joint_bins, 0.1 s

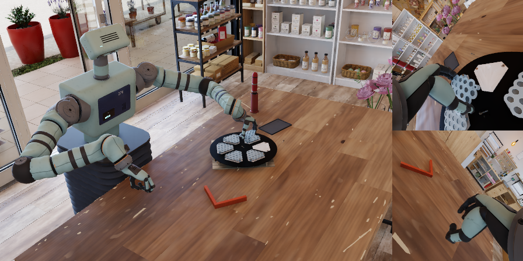R joints 46 74 -30 124 81 -86 72, 504 -259 147, 0 0 -100, 98 18 0, 18, tips 14 18 91, 14 60 92, 5 36 62. L joints 58 57 -43 89 93 -143 168, 563 386 81, 0 2 -100, -14 -99 -2, 66, tips 12 1 104, 18 -76 105, 4 -79 105. Torso joints 189. Base. Camera 1382 -1031 1007, -55 69 -48, 80 59 -7

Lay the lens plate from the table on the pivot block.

128 128 128 128 128 128 128 57 128 128 128 128 128 128 128 128 128 136 119 127 106 122 130 125 163 128 128 128 128 128 128 128 128 128 128 128 128 128
